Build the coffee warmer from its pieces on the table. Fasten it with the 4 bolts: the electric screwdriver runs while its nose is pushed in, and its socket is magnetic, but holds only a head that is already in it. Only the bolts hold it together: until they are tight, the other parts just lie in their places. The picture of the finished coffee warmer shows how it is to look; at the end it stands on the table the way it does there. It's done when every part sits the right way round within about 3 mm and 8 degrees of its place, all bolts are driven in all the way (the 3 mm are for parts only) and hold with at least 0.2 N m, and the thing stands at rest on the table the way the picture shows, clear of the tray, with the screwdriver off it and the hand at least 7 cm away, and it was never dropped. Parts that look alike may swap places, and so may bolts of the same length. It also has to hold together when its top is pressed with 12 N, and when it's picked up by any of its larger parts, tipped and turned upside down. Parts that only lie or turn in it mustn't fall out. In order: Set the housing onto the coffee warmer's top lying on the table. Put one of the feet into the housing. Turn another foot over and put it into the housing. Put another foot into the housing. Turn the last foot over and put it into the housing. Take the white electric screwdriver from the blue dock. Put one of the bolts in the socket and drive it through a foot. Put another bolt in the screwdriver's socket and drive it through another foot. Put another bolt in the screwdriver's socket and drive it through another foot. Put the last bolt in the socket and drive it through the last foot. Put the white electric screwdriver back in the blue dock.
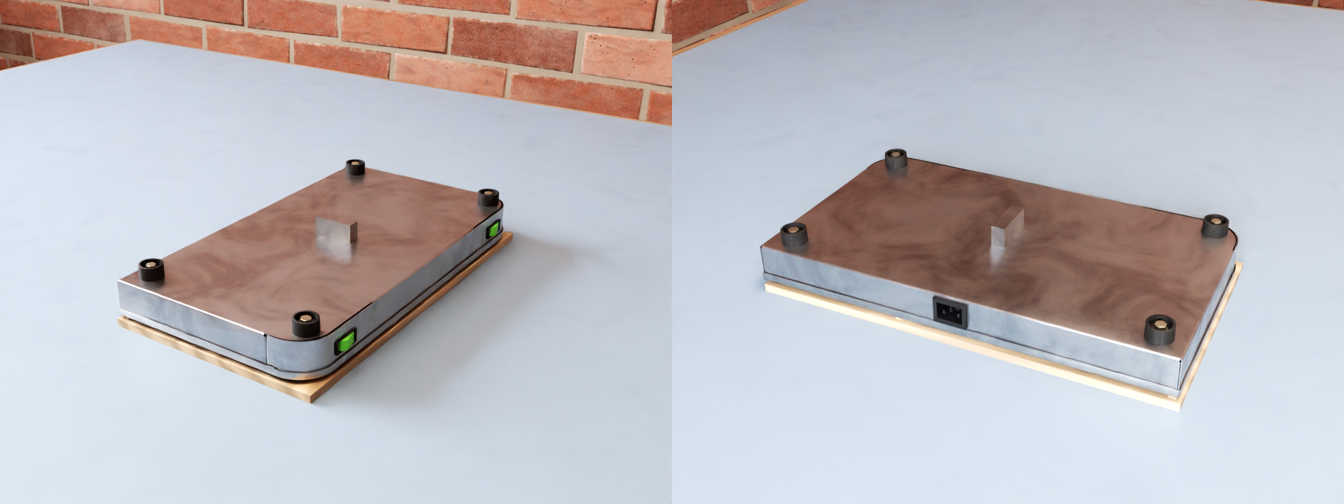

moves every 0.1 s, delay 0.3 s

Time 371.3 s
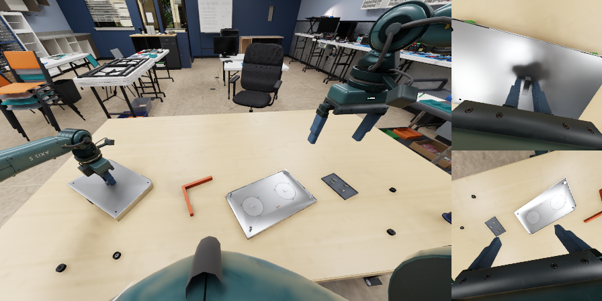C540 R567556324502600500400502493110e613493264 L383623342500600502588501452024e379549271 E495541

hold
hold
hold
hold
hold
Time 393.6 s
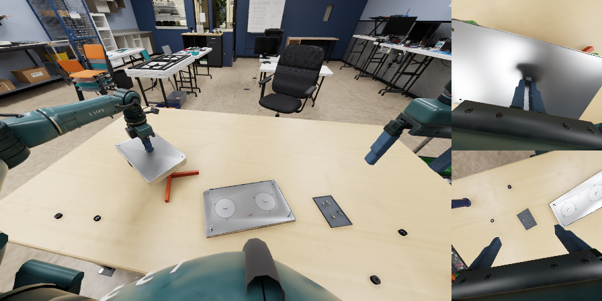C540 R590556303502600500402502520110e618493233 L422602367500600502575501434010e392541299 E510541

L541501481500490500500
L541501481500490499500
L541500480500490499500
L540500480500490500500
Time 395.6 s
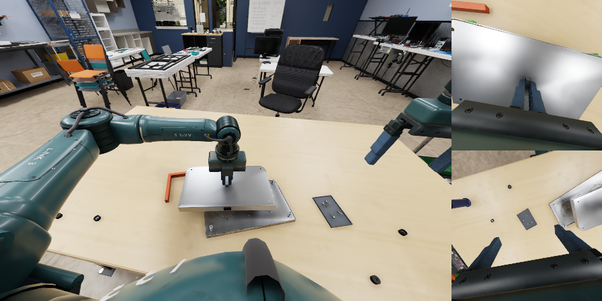C540 R590556303502600500402502520110e618492233 L509607326499600501600501505010e431546318 E510541

L520506491500495500500
L507509496
L500507500
hold
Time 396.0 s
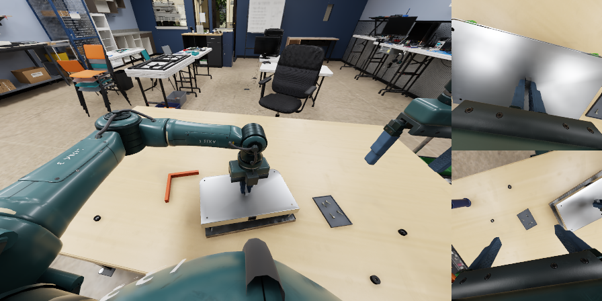C540 R590556303502600500402502520110e618492233 L520609321498600501599501515010e444548319 E510541

hold
hold
hold
hold
hold
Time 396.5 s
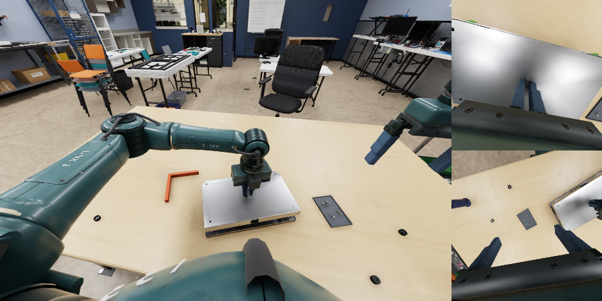C540 R590556303502600500402502520110e618492233 L520611321499600501599501515010e444549319 E510541

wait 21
L500499499
L500501500501500501500
L499503500
L499504501502500501500
L499505501
L499505500501500501500
L499504500
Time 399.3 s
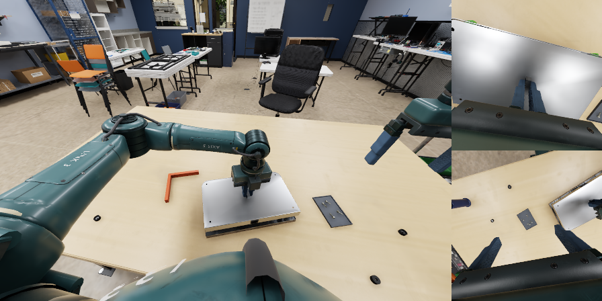C540 R590556303502600500402502520110e618492233 L520612321498600502599502515010e444550319 E510541

L500504500
L500504500
L500504500
L500504500
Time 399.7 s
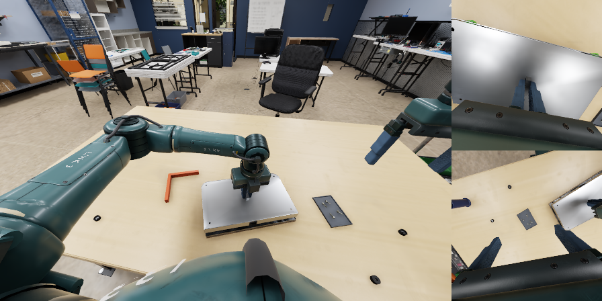C540 R590556303502600500402502520110e618492233 L519615321497600503599503515010e445551319 E510541

L500505500
L500504499
L500503499
L500503500
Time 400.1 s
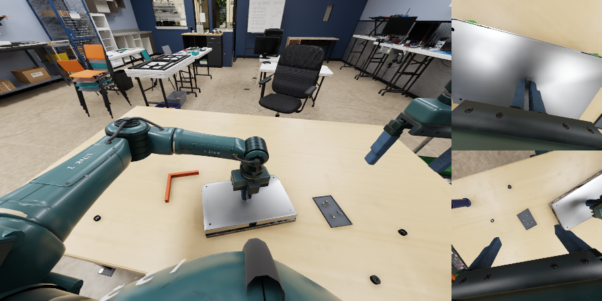C540 R590556303502600500402502520110e618492233 L519617322497600503599502515010e445552319 E510541

L500503500
L500498500
hold
hold
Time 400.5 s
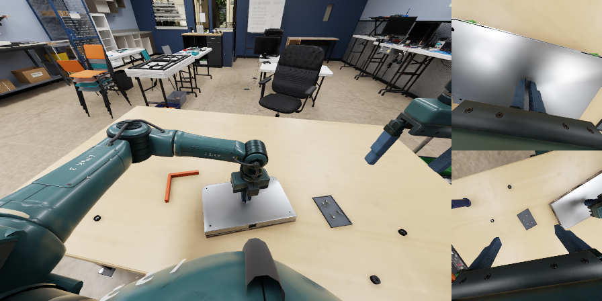C540 R590555303502600500402502520110e618492233 L519619321497600503599503514010e445553319 E510541

hold
hold
hold
hold
L501498501501499500500
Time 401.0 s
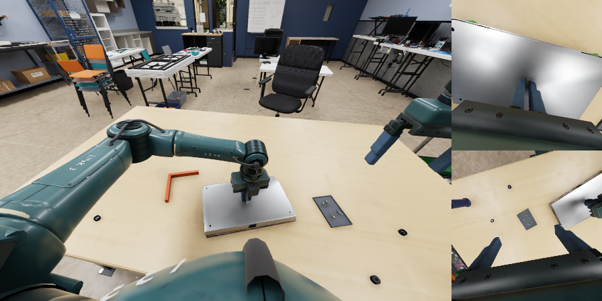C540 R590556303502600500402502520110e618492233 L519619321497600503599503514010e445553319 E510541

L502498501
L503498502
L503498502
L503499502
hold
L503500502501500499500
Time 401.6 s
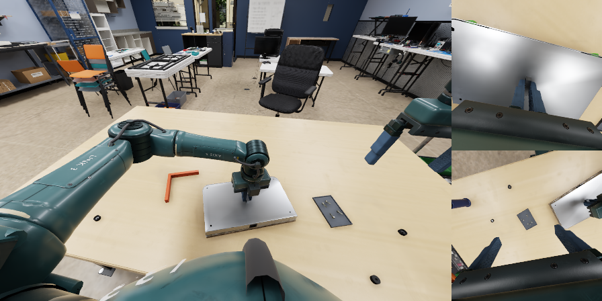C540 R590555303502600500402502520110e618492233 L520619321497600503599503515010e446553319 E510541

L502501501501500498500
L501501500
L501500498
L501499497
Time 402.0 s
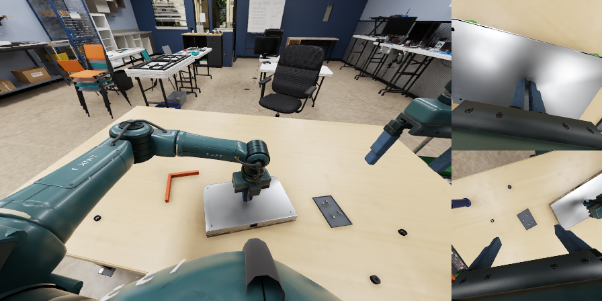C540 R590555303502600500402502520110e618492233 L521619322497600504599502515010e446553319 E510541

L501499495
L501500495499500500500
L501501495498500500500
L501502496497500500500
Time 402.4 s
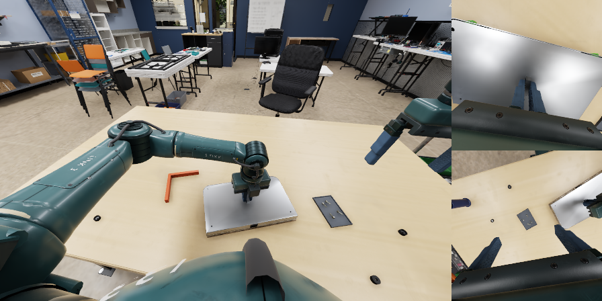C540 R590556303502600500402502520110e618492233 L520619321498600505599501515010e445553318 E510541

L500503497
L500502497498500500500
L499502498
L499501498499500500500
